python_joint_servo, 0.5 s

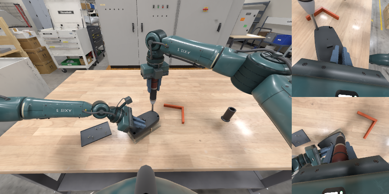R joints 98 12 -87 68 -85 97 -143, 535 -37 990, 1 0 -100, 34 -94 0, 34. L joints 87 43 -112 109 -73 20 -34, 434 17 851, 13 -77 -63, -99 -16 -1, 12. Torso joints 339. Base. Head 0 39. Camera 113 0 1279, 78 0 -63, 0 -100 0
right.servo_j([1.709, 0.209, -1.519, 1.187, -1.483, 1.691, -2.497])
right.gripper.move(0.034)
left.servo_j([1.520, 0.755, -1.950, 1.908, -1.272, 0.353, -0.599])
left.gripper.move(0.012)
torso.move(0.339)
base.move(0.000, 0.000, 0.000)
head.move(0.000, 0.679)

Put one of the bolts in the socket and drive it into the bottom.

right.servo_j([1.698, 0.206, -1.523, 1.177, -1.483, 1.687, -2.507])
right.gripper.move(0.000)
left.servo_j([1.510, 0.747, -1.954, 1.893, -1.268, 0.364, -0.606])
torso.move(0.338)
